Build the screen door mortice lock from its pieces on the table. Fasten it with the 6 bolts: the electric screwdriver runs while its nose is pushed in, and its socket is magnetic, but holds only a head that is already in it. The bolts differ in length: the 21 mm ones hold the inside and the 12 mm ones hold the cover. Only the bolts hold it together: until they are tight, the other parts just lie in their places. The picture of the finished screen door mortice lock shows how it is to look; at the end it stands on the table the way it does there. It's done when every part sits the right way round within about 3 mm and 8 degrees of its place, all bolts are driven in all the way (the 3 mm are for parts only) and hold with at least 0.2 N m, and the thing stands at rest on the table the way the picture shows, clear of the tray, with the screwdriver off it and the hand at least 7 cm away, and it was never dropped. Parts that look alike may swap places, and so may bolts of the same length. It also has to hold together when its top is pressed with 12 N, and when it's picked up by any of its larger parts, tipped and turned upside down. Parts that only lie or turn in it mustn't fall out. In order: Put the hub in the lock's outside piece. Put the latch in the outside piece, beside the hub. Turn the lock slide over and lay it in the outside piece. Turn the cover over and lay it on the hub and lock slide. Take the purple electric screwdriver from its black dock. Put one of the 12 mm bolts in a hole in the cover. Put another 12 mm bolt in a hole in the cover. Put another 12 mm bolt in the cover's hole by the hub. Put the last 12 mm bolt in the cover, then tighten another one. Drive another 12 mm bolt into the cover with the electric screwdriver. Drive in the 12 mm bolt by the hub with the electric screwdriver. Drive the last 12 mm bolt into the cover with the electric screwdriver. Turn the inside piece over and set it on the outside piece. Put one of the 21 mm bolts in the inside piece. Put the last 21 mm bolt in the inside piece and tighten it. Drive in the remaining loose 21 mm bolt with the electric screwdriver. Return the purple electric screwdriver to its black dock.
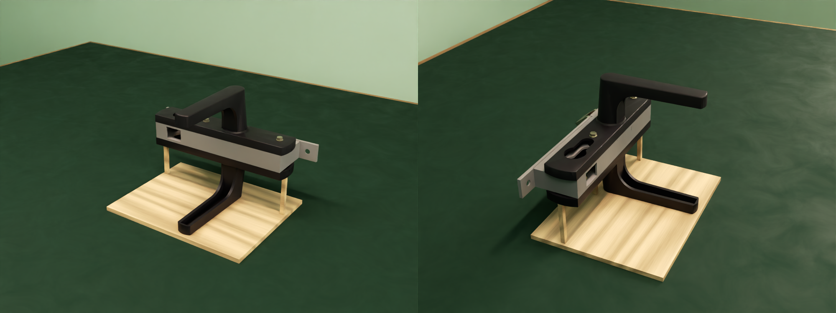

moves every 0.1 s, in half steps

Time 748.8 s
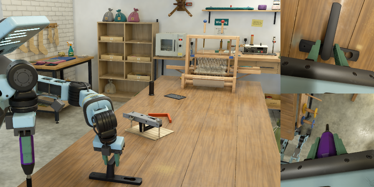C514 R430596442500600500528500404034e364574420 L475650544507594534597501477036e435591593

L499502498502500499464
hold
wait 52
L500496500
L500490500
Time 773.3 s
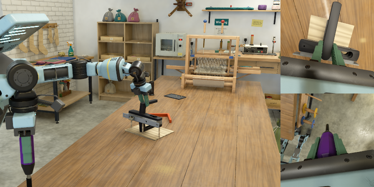C514 R430596442500600500528500404034e364573420 L509625670522594525575500434024e421577667

L496496498500500500500
hold
hold
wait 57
L498500501501500502515
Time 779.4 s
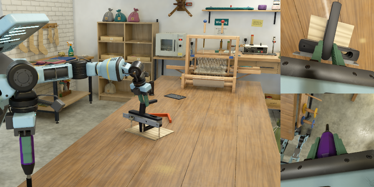C514 R430596442500600500528500404034e364573420 L509625670522594525575500434024e420577668

hold
hold
hold
L500502500
hold
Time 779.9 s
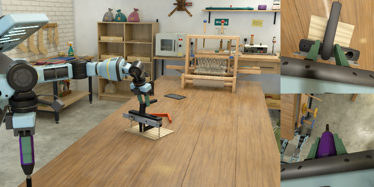C514 R430596442500600500528500404034e364573420 L509625670521594526575501434039e421577667

hold
hold
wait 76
L497496499
L497490499
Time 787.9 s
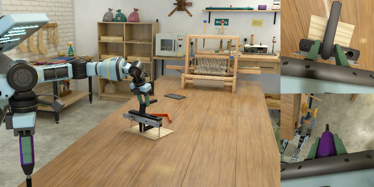C514 R430596442500600500528500404034e364573420 L508625670521594526575501434039e421577667

L495478496500502500500
L492468491498504501500
L489460490500510504500
L487456494502520508504
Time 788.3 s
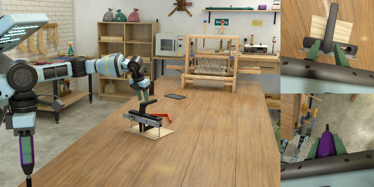C514 R430596442500600500528500404034e364573420 L507618668521595525571503430040e420574668

L485462495503534510500
L484470500505544513500
L484480505508552516500
L485486506507558519500
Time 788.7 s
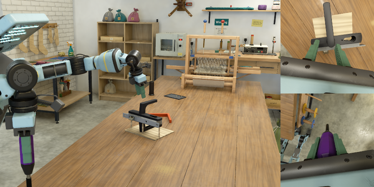C514 R430596442500600500528500404034e364573420 L503612668519596522542512410043e418572670

L484492508506560518500
L484494508506562518500
L484494508506562518500
L486496508503562517500
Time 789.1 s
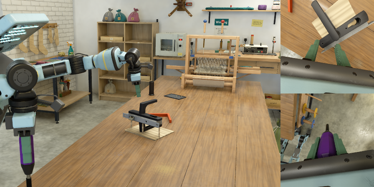C514 R430596442500600500528500404034e364573420 L500610670515597518496519402043e417571671

L486498508503562517500
L484498508504564514500
L484500508504564514500
L485500509502562515500
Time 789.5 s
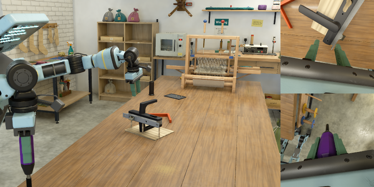C514 R430596442500600500528500404034e364573420 L497610671512598514450518416043e415571673

L486502508501562513500e492494507
L485504506500564512500
L484506508500564512500
L484508508500564512500
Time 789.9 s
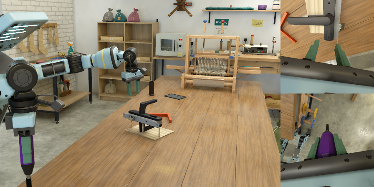C514 R430596442500600500528500404034e363572420 L493611673508599509415512448043e413571675

L486508508499564510500
L486510508499564510500
L484510508499562510500
L484510508498564508500
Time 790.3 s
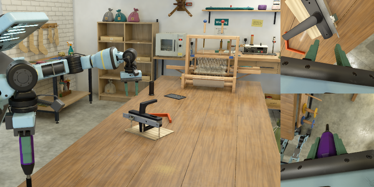C514 R430596442500600500528500404034e363572420 L490613675504600505400505493043e412572676

L484512508497564507500
L486514508497564507500
L486516508497558507500
L487516505496550505500
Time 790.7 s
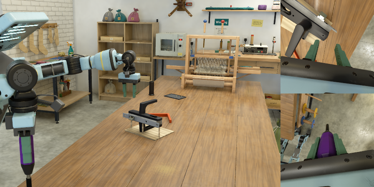C514 R430596442500600500528500404034e363572420 L487616676501600501407501537043e410573678

L490512503498536504500
L495506503499522503500
L497504502498512501500
L498504501498508501500
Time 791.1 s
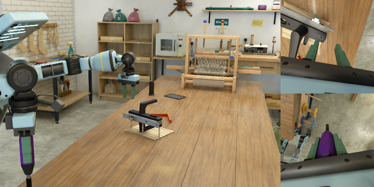C514 R430596442500600500528500404034e363572420 L486618677500600500414500551043e410574679

hold
L500500500500502500500
hold
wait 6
R500496500 L500498500
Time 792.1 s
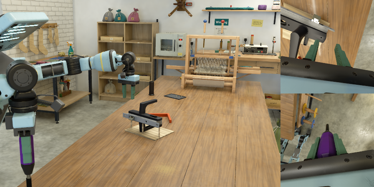C514 R430596442500600500528500404034e363572420 L486618677500600500415500553043e410574679

R500482500 L500486500
R498462501499500498500e500476504 L500466500
R498448501e496458505 L500452500501500497500e501482495
R498448501e494448506 L500450500e502480492
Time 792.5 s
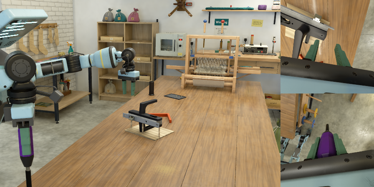C514 R430589442501600499528499404034e364567420 L486611677501600500415501553043e410571678

R500462500e497458507 L498466501
R503478501501500502500 L500480500499500503500e506486490
R502498499 L498500501
hold
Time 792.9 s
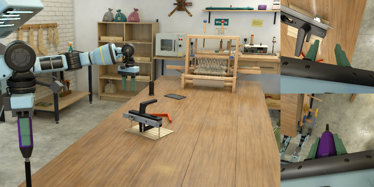C514 R430585442500600500528500404034e363562421 L486607677499600499415500553043e411568676

hold
hold
hold
hold
hold
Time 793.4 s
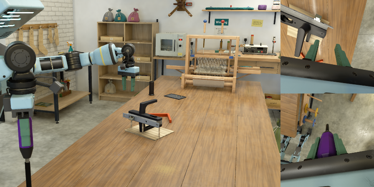C514 R430584442500600500528500404034e363562421 L486607677500600499415500553043e411568676

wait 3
B500501500
B501502500
L500500500 B501504500
B501506500
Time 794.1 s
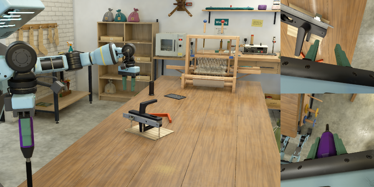C514 R431585443500600500528500404034e364562422 L487607678500600499415500553043e411568677

B502509500
B503510500
B503512500
B503513500
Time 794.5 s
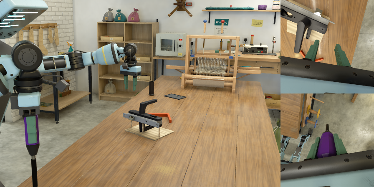C514 R433585447500600500528500404034e366562426 L489607682500600499415500553043e413568681

B504515500
B504517500
R501498502 B505519500
B505521500
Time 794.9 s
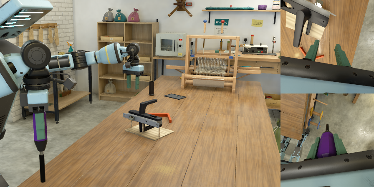C514 R437584454500600500528500404034e369562432 L492607689500600499415500553043e416568688

B506522500
B506523500
B506525500
B506527500
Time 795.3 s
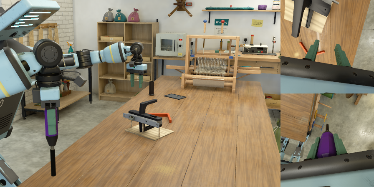C514 R442585463500600500528500404034e374562442 L497606698500600500415500553043e421568697

B507528500
B507529500
B508531500
B508532500
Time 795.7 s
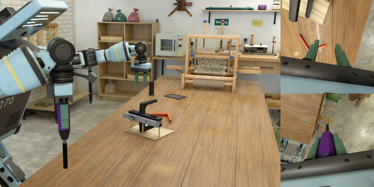C514 R448585475500600500528500404034e380562453 L504606710500600499415500553043e427568708

B508533500
B508534500
B509535500
B509536500
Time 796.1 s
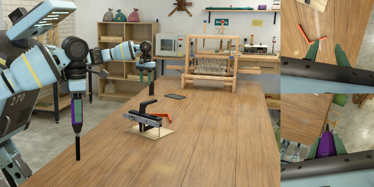C514 R455584489500600500528500404034e387562466 L511606724500600499415500553043e434568722

B509537500
B510538500
B510539500
B510539500
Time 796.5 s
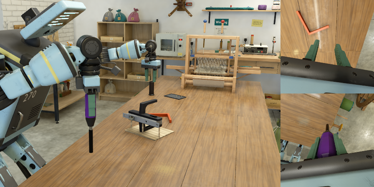C514 R463584504500600500528500404034e395562481 L519607739500600499415500553043e442568737

B510539500
B510540500
B510541500
B510541501
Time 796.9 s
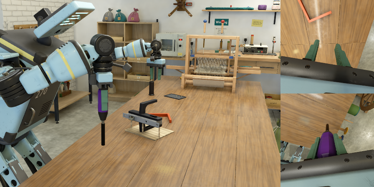C514 R472584520500600500528500404034e404562497 L527607754500600499415500553043e451568752

B510541501
B510542500
B510542499
B510541500
